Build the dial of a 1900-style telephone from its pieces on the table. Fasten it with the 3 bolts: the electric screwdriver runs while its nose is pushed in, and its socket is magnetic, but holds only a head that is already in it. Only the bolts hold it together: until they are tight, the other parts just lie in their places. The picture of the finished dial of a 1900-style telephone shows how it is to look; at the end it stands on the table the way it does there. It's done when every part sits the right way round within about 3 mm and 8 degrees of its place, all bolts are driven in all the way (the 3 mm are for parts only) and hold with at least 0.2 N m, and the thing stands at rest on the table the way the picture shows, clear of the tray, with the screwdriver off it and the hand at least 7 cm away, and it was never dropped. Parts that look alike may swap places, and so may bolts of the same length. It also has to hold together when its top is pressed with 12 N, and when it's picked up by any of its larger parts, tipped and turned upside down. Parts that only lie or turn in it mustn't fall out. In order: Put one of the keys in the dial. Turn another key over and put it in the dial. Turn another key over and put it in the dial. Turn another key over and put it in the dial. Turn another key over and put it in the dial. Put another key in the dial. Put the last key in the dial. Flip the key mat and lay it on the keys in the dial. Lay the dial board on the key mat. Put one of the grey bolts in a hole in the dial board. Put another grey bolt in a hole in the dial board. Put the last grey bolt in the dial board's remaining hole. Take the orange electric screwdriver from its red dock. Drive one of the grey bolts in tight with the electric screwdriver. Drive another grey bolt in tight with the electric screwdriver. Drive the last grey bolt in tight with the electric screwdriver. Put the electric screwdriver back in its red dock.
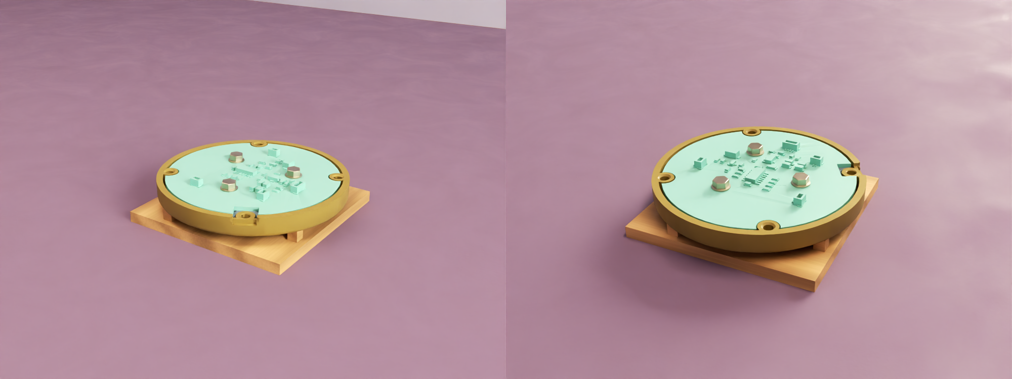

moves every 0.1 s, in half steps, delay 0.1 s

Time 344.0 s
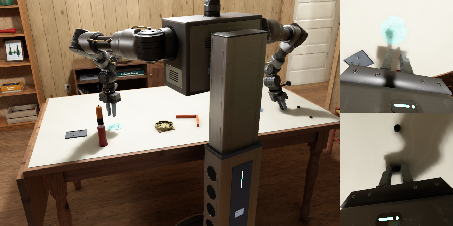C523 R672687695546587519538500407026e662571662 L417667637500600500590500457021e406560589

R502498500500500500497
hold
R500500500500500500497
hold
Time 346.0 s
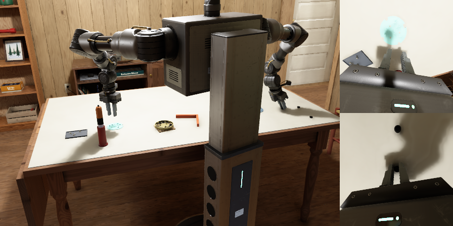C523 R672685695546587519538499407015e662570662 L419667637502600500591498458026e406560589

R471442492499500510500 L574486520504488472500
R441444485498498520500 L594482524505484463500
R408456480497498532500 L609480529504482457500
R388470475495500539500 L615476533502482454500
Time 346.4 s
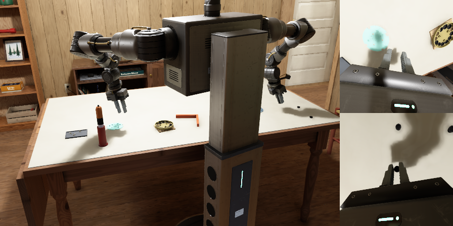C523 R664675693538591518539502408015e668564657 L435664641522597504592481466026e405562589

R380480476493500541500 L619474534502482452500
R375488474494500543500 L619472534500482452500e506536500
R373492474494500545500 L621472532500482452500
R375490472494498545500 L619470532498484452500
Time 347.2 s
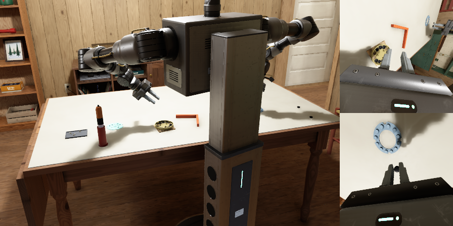C523 R616668683482598511534517407015e671561653 L482653654575565513566426487026e410580589

R377486474494500545500e485506517 L601472530494490456500
R375482474494498545500 L586474523495492462500
R375480474494498543500 L570480520495494468500
R377482472494498543500 L553486516496496476500
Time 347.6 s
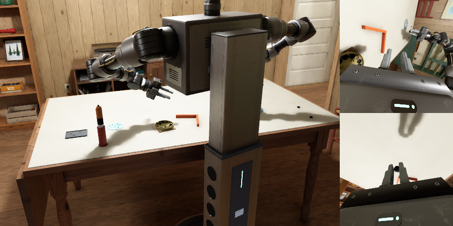C523 R591665678454589507529522407015e669563656 L501648660589542516544410494026e417591592

R377480470494500545500 L539490513497496482500
R379480470494500545500 L525492506497498488500
R377480472494498545500e457542536
R377480472494498545500
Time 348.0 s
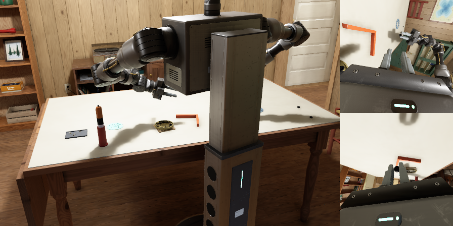C523 R567661673431572503522526406015e664569661 L508646662593532516533406497026e422597593

R379478474494498543500
R379478474492500543500
R381476474494500545500
R387478473494500543500
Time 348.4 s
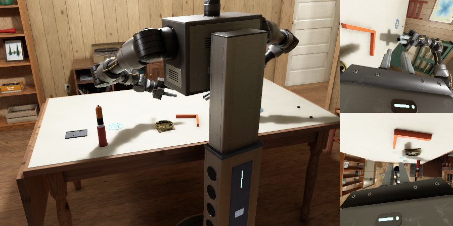C523 R544657668413550499516527405015e653579668 L508646662593532516533406497026e422598593

R398480474495498539500e433568516 L500500500
R412482479495498533500
R426484484496500526500
R445488487496500520500
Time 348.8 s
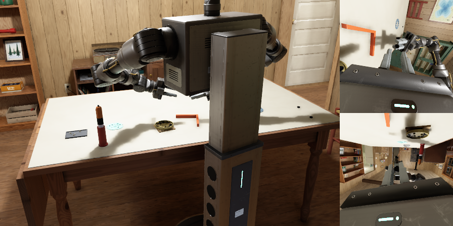C523 R524653663404527497511527404015e641592671 L508646662593532516533406497026e422597593

R459490489497500516500
R477496494499500510500
hold
R498500500
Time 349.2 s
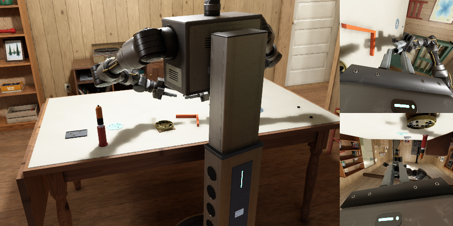C523 R517651662402517496508526404015e634599670 L508646662593532516533406497026e422597593

hold
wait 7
L508502501
L518506502502498500500
L530510503
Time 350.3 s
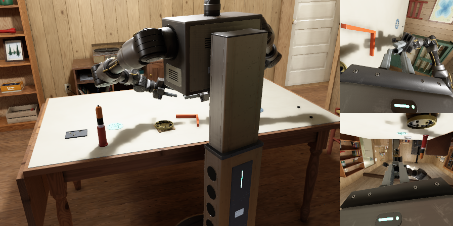C523 R517651662402517497508526404015e634599671 L509646662593532517533406497026e423598593

L534512503
L533510505500498502500
L524508504
L514504501
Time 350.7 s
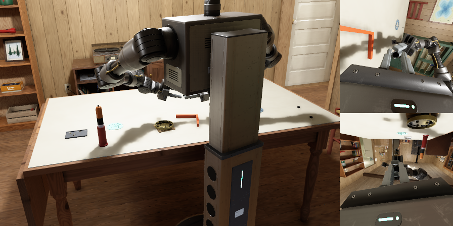C523 R517651662402517497508526404015e634599671 L515648663593533518534406497026e426600595

L506502500
L502500500
hold
hold
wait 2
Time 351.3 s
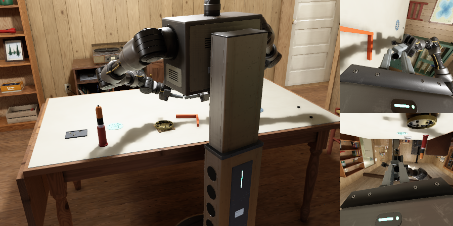C523 R517651662402517497508526404015e634599671 L517649663593533518534406497026e427601595

L498500498
L498500498500500500493
hold
L500500500500500500493
L500500500500500500493
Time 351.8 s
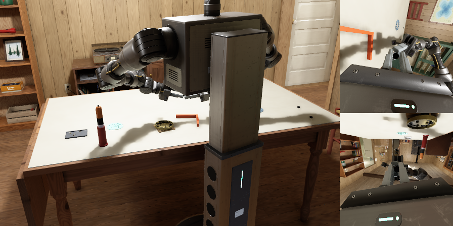C523 R517651662402517497508526404015e634599671 L516649663593533518534406497018e427601595

hold
hold
L500500500500500500493
L500500500500500500504
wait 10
R500500500500500500511
hold
hold
hold
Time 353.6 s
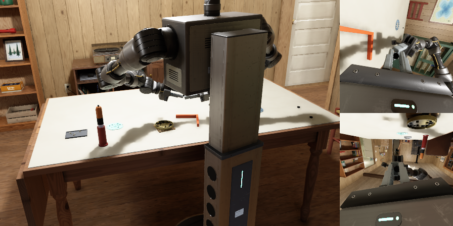C523 R517651662402517497508526404024e634599671 L516649663593533518534406497017e427601595

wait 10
R506498500 L496500498502500502500
R518496500 L483500493504502506500
R536494501502500496500 L471504486511506515500
R552496504505500484500 L464514479518510529500
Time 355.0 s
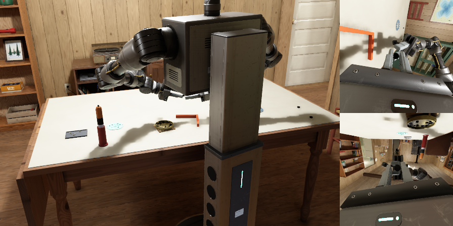C523 R518651662402517497508526404026e636599670 L515649663592534518535407496017e426600595

R557498505507498469500 L462522473525516540500
R549504510510496453500e528420520 L457532469530524550500
R535510511513494439500 L455536468533530553500
R525514514514492433500 L455540468531534558500
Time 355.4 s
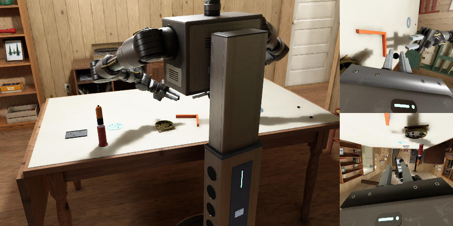C523 R529651663407536497514528405026e643588671 L508653658583553516555420476017e420592595

R523514512514490431500 L455540466529536558500
R523512512514488431500 L455538466525540556500
R525510512512488429500e391424565 L455538466521544556500
R525510514512486429500 L453536466517546555500
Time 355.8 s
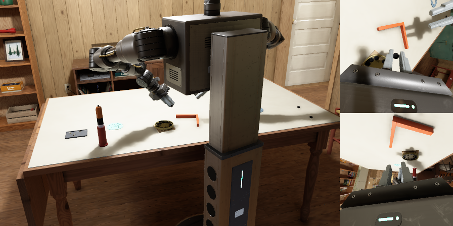C523 R534653665432573497533526409026e636574680 L499661651561578512571453447017e419580600

R525506516510488433500 L451536466515548555500
R523506516509488439500e351432539 L451536466510550553500
R521502512505490445500 L455534468506550550500e554462550
R519500510504492453500 L459534469500546546500
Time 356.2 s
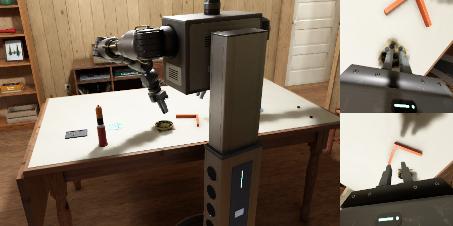C523 R539655668470595498549514414026e611560690 L489668645531595506560486421017e426570608

R515498507503494462500 L466534473497540540500
R512502503502494472500 L472540478497532532500
R506500501500496482500 L481540486498522522500e533526515
R502500500501498490500 L491536493499512512500e516538503
